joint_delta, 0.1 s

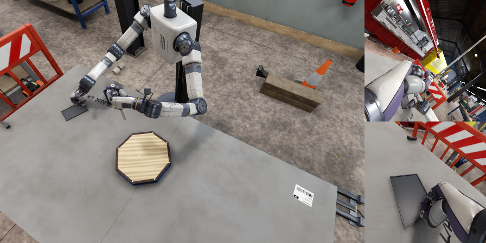R joints 57 2 -49 49 5 -76 87, 749 -91 4, 15 15 -98, 70 -72 0, 0, tips 18 39 106, 19 52 108, 6 44 68, -10 40 60, -21 40 55. L joints 33 49 -2 96 120 -49 36, 585 277 408, 3 -100 6, -99 -4 -14, 0, tips 36 -63 103, 20 -36 70, 5 -34 71, -9 -30 66, -21 -29 65. Torso joints 632. Base. Camera 703 923 1048, -36 -40 -84, -79 61 5

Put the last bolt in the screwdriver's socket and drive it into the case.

R502504503512502489496500t500504498i501495497m500500498r500501497l500500499 L502502499501499499501500t499498499i501491488m499490485r499489489l499488482
